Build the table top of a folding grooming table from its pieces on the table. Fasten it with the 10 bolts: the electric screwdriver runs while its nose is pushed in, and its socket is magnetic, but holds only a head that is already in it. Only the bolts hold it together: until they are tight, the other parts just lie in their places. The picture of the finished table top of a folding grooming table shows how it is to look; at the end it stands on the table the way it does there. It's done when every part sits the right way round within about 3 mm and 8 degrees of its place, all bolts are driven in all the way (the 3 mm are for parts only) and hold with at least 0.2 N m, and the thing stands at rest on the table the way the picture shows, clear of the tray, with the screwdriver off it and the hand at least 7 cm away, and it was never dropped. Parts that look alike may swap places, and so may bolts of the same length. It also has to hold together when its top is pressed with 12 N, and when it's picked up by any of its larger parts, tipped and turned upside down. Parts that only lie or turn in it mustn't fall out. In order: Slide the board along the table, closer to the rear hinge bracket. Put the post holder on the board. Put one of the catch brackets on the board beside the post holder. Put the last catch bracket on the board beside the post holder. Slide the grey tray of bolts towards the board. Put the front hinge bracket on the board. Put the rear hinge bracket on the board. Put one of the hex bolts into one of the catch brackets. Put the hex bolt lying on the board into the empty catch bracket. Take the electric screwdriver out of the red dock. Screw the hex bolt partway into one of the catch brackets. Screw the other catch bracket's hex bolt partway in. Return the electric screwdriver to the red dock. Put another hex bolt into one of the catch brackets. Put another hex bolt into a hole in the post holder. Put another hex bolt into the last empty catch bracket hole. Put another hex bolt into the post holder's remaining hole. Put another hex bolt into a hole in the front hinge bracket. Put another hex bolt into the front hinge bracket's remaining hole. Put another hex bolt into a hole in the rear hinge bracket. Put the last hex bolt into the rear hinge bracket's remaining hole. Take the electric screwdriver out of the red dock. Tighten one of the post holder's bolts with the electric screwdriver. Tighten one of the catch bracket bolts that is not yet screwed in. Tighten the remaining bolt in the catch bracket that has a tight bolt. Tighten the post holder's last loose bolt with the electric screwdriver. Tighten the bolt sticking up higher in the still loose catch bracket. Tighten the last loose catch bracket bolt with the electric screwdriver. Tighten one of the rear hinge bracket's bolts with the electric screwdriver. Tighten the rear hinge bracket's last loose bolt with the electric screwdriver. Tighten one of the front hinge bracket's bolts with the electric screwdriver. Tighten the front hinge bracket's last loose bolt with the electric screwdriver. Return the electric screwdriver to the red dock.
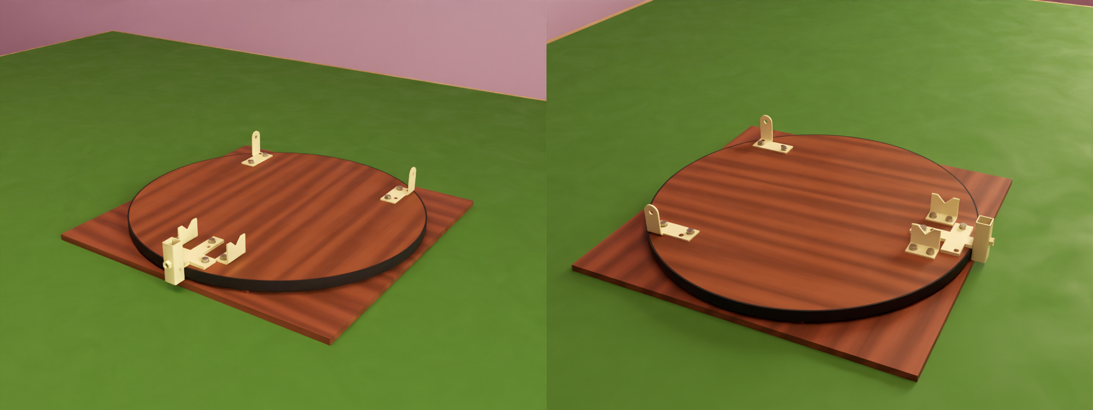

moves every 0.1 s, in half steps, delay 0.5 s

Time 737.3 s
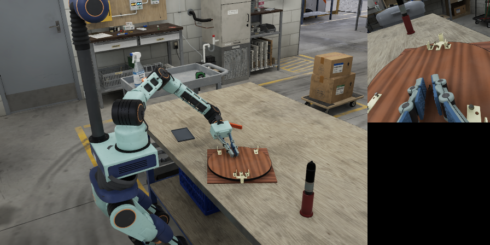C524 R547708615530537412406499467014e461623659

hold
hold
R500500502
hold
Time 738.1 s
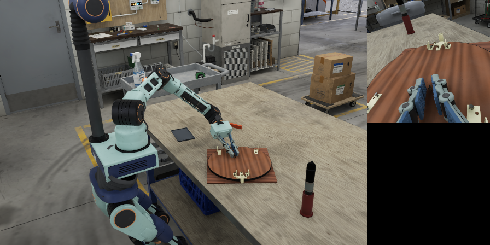C524 R547708615530537412406499467014e461623659

hold
hold
hold
hold
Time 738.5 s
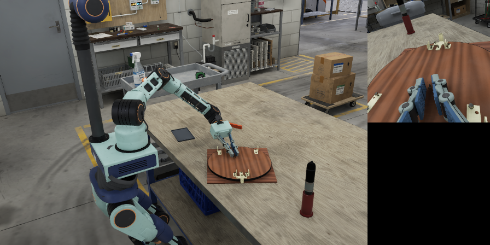C524 R547708615530538412406499467014e461623659

hold
hold
hold
R498500500500500500486
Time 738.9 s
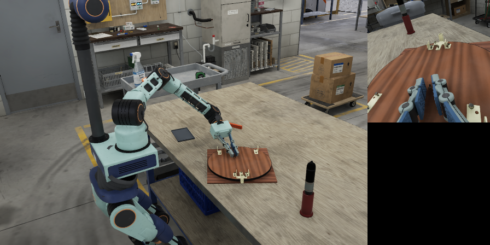C524 R547708615530538412406499467014e461623659

hold
hold
hold
hold
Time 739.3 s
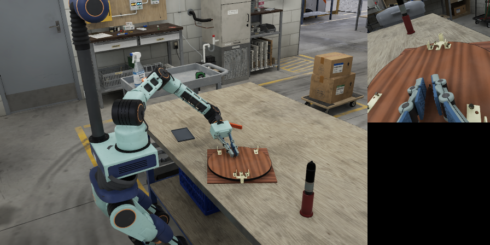C524 R547708615530538412406499467014e461623659

hold
hold
hold
hold
